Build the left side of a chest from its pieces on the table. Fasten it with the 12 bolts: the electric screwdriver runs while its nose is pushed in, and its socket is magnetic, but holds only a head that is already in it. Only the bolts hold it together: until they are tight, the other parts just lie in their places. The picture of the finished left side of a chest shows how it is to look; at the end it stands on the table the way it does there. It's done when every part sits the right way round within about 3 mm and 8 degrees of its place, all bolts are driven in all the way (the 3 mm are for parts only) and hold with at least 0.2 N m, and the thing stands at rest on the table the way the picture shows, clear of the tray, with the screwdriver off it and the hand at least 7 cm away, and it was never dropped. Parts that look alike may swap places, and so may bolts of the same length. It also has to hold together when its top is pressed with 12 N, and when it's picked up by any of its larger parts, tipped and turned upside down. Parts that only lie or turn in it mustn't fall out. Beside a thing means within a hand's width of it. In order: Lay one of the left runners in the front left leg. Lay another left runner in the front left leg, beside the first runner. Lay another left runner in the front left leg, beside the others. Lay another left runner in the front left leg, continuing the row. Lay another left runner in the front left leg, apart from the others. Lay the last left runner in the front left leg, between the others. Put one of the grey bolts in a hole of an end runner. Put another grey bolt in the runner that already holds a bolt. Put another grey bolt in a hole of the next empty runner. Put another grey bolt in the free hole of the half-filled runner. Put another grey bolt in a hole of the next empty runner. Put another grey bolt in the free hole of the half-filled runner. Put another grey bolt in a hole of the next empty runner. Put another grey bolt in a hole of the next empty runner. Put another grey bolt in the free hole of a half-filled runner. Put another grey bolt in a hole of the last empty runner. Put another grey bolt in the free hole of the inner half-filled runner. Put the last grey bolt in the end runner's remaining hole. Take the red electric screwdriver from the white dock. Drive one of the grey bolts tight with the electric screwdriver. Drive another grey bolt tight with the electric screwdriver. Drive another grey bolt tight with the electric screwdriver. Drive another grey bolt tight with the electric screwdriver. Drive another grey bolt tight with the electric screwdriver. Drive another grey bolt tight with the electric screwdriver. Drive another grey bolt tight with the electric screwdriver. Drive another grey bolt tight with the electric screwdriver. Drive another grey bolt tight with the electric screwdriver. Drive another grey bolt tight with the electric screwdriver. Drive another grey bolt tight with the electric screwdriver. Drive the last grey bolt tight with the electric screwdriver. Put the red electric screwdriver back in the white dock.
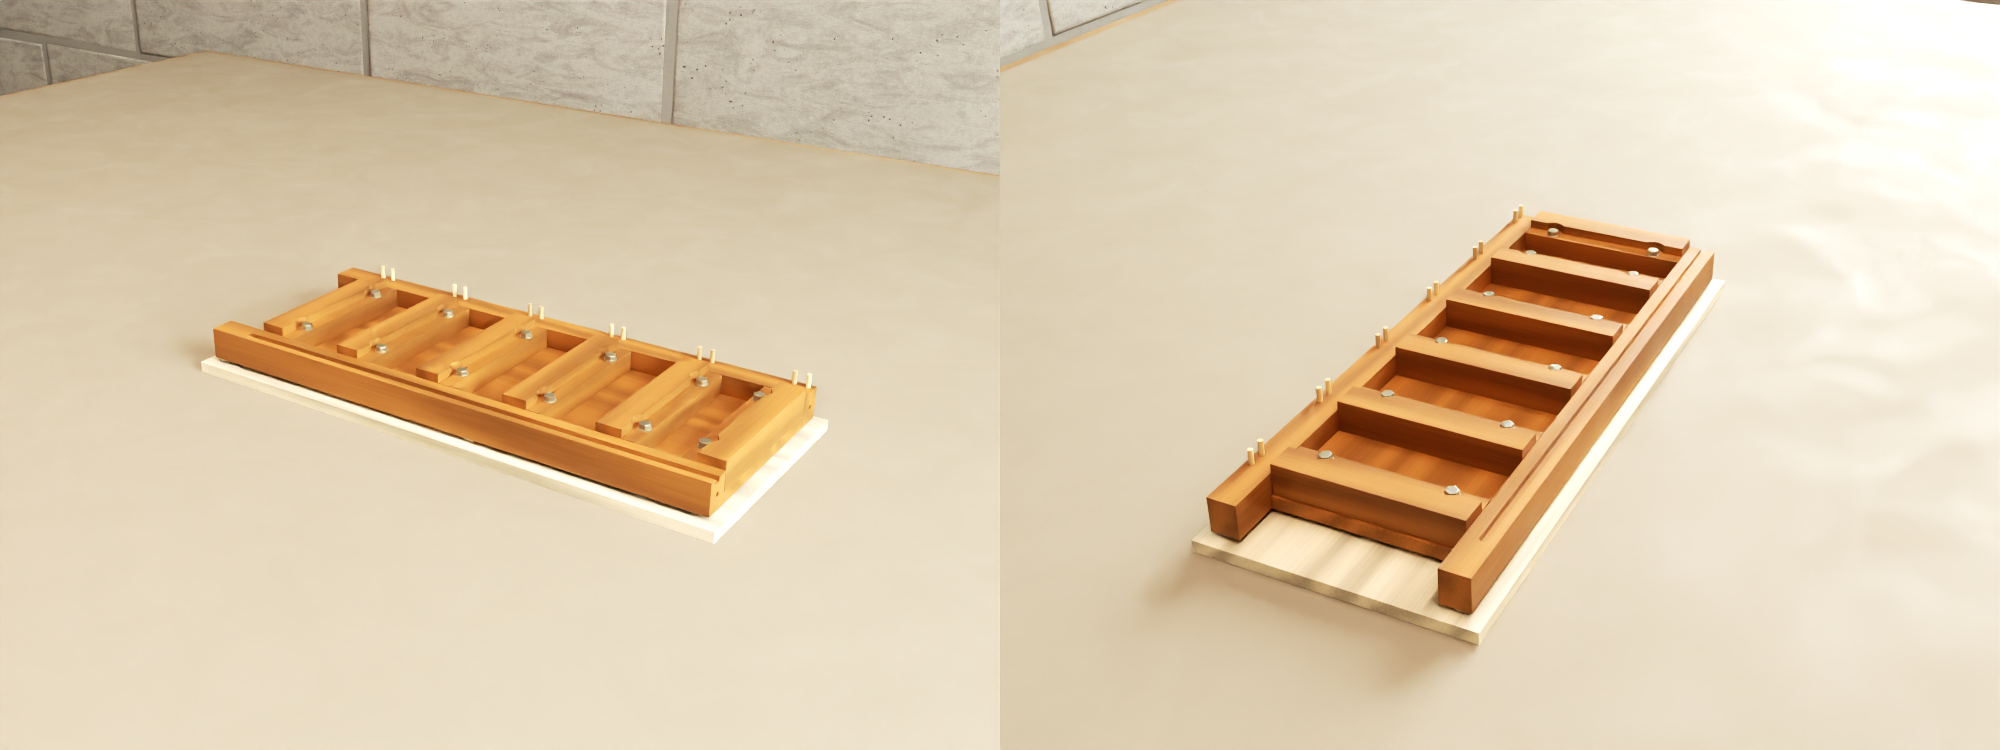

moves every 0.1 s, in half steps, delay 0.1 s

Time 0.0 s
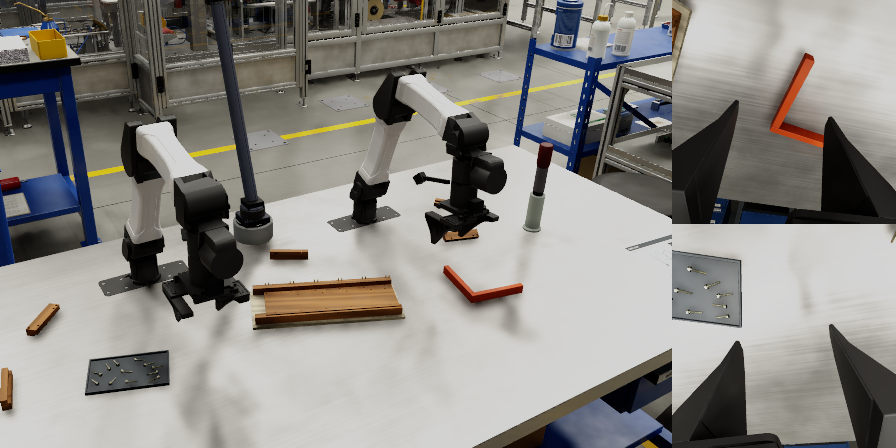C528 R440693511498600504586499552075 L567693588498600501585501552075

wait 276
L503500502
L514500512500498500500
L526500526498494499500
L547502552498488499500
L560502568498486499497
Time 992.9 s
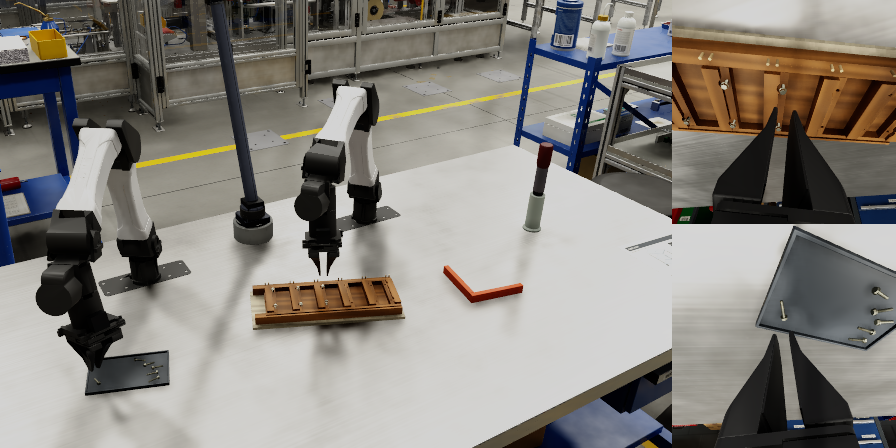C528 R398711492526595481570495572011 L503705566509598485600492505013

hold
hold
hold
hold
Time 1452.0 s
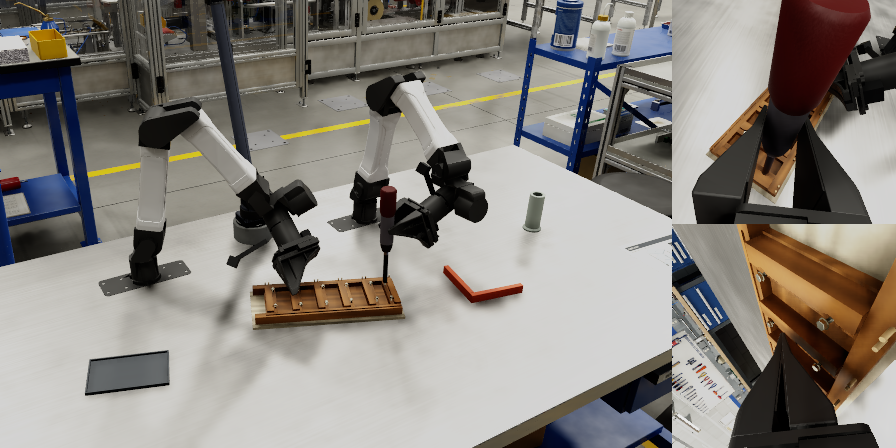C528 R482713552545563437474577558000 L531680566423541451443488581029

L505606516
hold
hold
hold
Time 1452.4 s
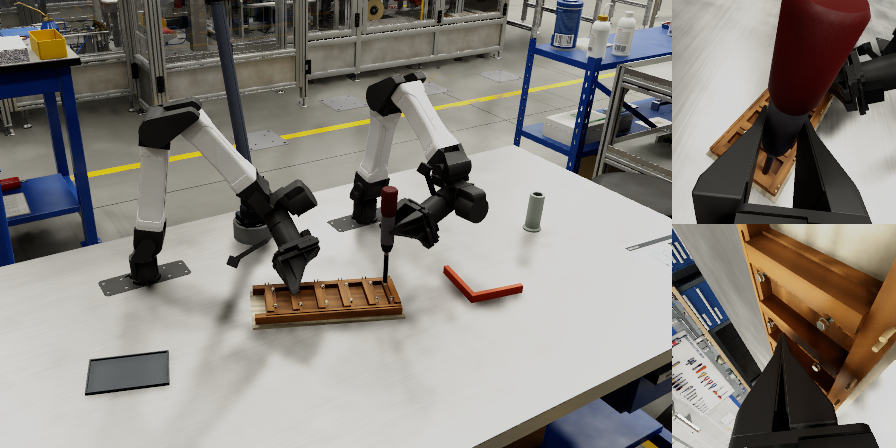C528 R482713552545563437474577558000 L531680566423540451443488581029

hold
hold
hold
hold
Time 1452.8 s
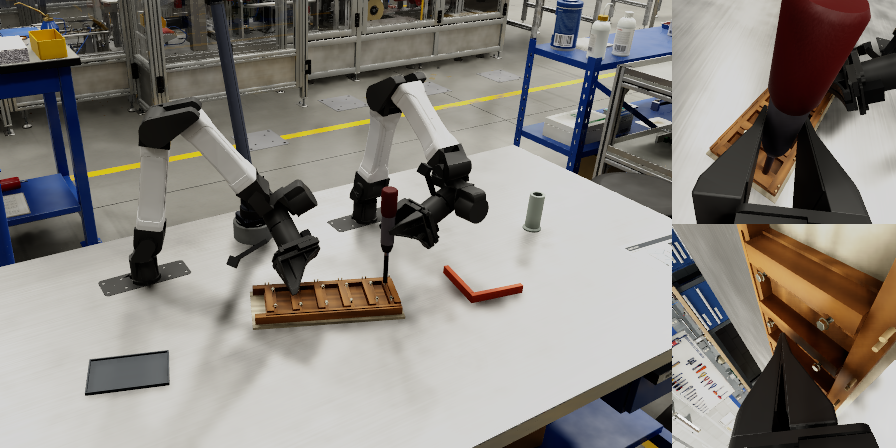C528 R482713552545563437474577558000 L531680566423540451443488581029

L507604516
hold
hold
hold
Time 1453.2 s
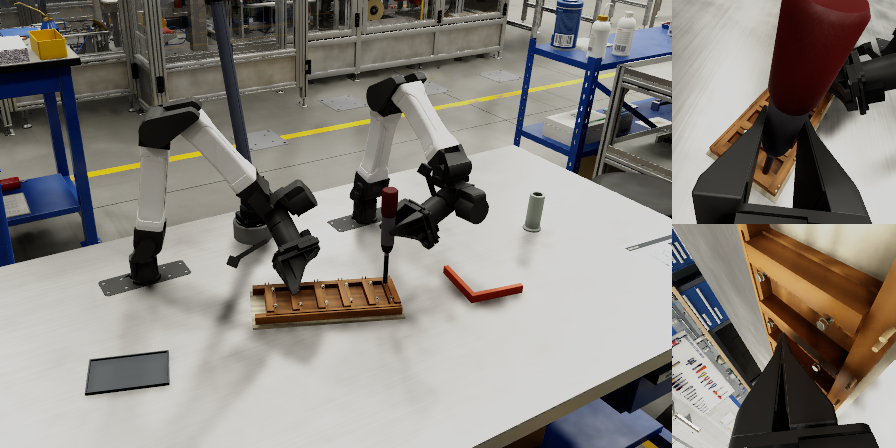C528 R482713552545563437474577558000 L531680566422540451443488581029

hold
hold
hold
hold
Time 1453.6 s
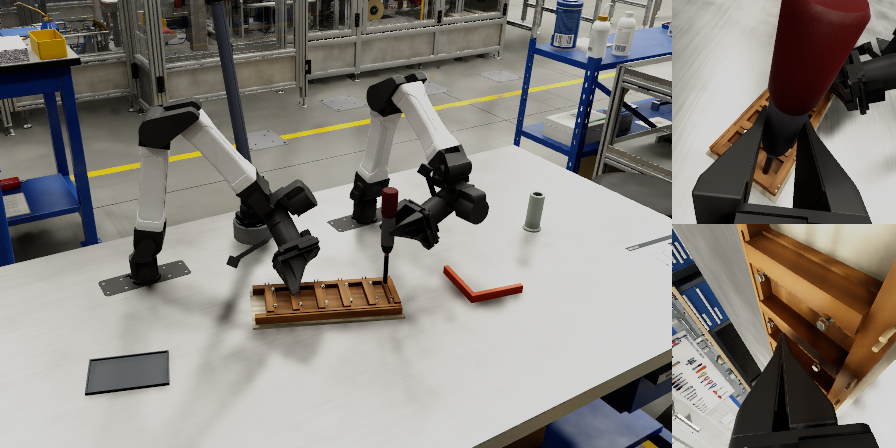C528 R482713552545563437474577558000 L531680566422540451443488581029

hold
hold
hold
hold
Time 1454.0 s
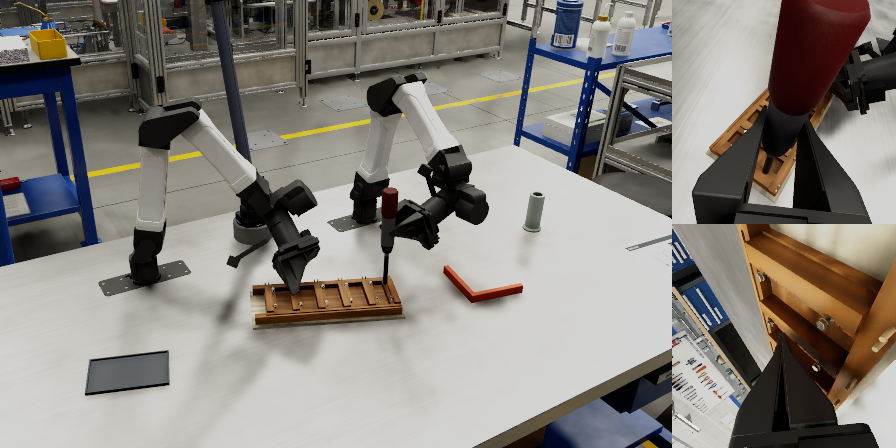C528 R482713552545563437474577558000 L531681566422540451443488581029

hold
hold
hold
hold
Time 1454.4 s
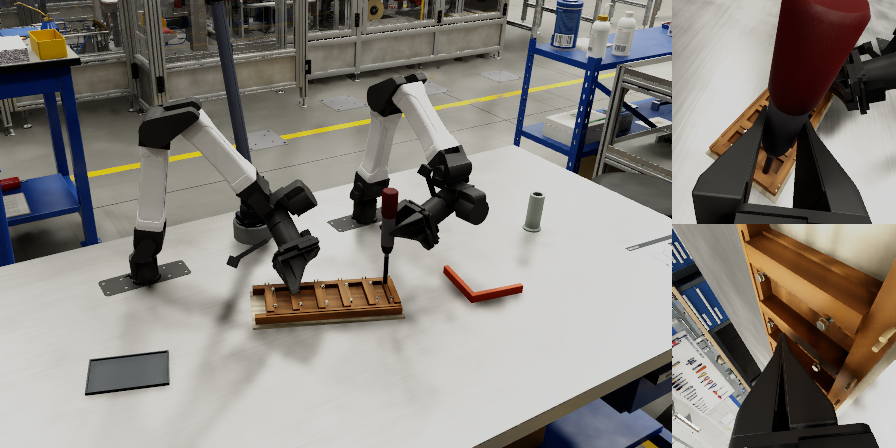C528 R482713552545563436474577558000 L531681566422540451443488581029

hold
hold
hold
hold
